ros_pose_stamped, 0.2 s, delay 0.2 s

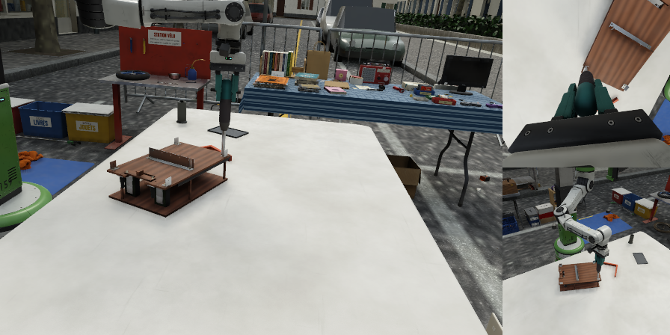R 850 -179 1022, 1 -4 -100, -97 -26 0, 32. Base. Camera 1051 -1332 1266, -9 93 -36, 99 13 7
pose: {position: {x: 0.8495, y: -0.1788, z: 1.0215}, orientation: {x: 0.794, y: -0.608, z: 0.017, w: 0.016}}
gripper: {position: 0.0324}
base: {forward: 0.0000, left: 0.0000, turn_left: 0.000}

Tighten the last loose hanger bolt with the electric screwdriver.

pose: {position: {x: 0.8488, y: -0.1792, z: 1.0191}, orientation: {x: 0.794, y: -0.608, z: 0.016, w: 0.017}}
gripper: {position: 0.0000}
